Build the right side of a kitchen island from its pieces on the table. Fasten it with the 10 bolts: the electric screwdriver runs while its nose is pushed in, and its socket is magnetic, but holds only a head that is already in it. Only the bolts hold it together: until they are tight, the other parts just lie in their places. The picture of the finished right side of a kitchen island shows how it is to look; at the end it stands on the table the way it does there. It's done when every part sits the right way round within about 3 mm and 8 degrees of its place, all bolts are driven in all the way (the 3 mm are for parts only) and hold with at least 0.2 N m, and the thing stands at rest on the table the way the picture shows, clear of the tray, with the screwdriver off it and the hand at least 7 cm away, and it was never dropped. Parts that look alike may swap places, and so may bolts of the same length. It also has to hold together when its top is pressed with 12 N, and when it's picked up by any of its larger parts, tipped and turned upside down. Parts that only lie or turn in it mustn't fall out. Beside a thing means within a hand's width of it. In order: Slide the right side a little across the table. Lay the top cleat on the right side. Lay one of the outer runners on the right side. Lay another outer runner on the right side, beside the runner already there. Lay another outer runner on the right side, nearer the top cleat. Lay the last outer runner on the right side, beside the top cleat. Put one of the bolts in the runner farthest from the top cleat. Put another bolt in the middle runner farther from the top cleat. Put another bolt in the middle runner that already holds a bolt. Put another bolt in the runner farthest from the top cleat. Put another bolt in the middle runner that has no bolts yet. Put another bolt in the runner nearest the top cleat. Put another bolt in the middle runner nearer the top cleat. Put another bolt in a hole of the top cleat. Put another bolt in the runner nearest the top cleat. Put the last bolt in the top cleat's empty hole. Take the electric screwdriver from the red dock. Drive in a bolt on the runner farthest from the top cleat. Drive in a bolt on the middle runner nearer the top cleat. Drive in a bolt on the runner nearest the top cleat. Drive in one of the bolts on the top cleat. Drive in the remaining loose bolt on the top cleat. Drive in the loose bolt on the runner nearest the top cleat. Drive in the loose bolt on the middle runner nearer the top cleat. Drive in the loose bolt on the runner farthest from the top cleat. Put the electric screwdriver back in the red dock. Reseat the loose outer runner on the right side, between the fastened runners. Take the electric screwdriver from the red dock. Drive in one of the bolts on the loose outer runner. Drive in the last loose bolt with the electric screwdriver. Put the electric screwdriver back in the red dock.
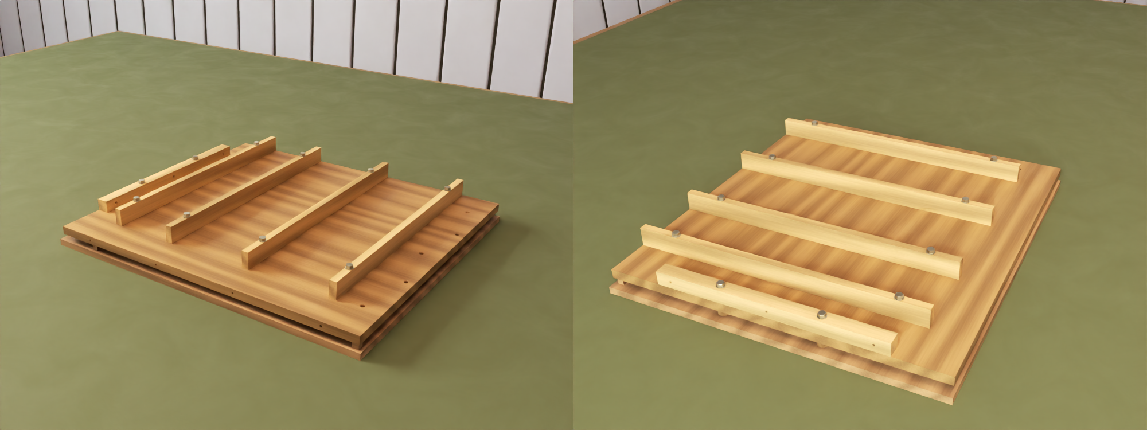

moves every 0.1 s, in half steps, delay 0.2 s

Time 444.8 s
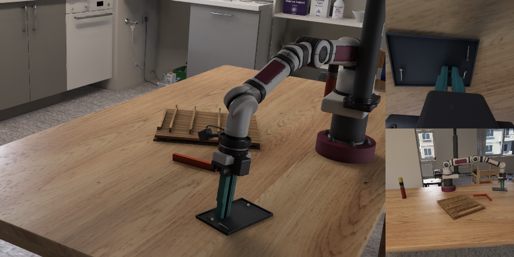C519 R522643510496600495428494431006

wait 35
R497500499
R497496499500502500500
R497490499500506500500
R500486500499512498500
R501484502498522497500
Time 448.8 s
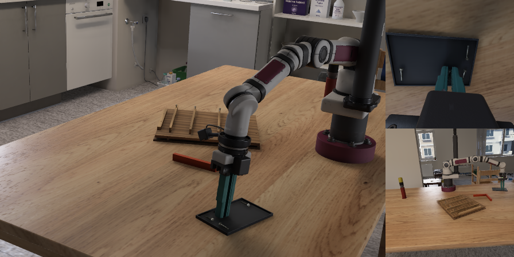C519 R521642510496600496427494432006

R502484503498532497500
R503486505500544496500
R503486505499552494500
R503490505499556494500
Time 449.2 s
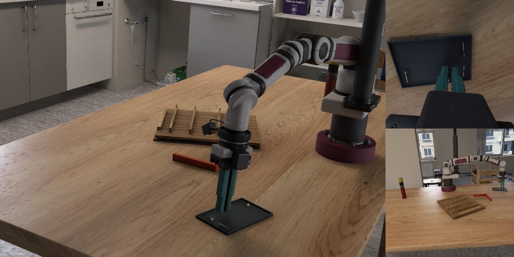C519 R521639511497600495413495450006

R503492505499558494500
R504492507500560493500
R504492507501562494500
R504494507501562494500
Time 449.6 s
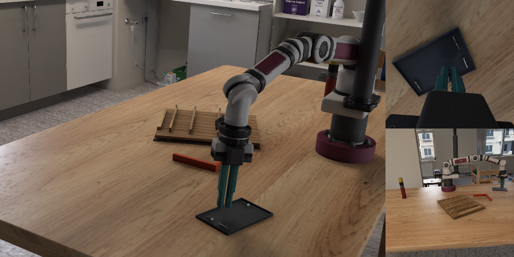C519 R522637512500600495401499490006

R506496506500562496500
R504496507500560496500
R503496505501560494500
R503496505501562494500
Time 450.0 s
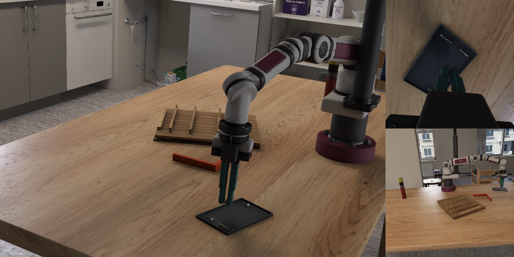C519 R522636514501600495406502533006

R504498507501562494500
R504500507501560494500
R503500505502560496500
R503500505502562496500
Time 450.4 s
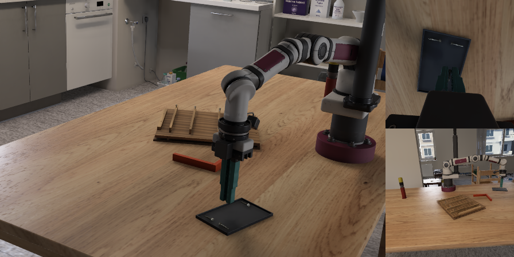C519 R523636516502600495429505571006

R504500507502562496500
R504502507503560498500
R503502505503560498500
R503504505503562498500
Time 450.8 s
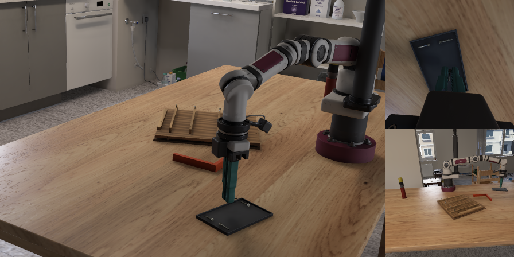C519 R524636518503600496467504594006

R503502505503562498500
R503502505503560498500
R504504507503560498500
R504506507503562498500
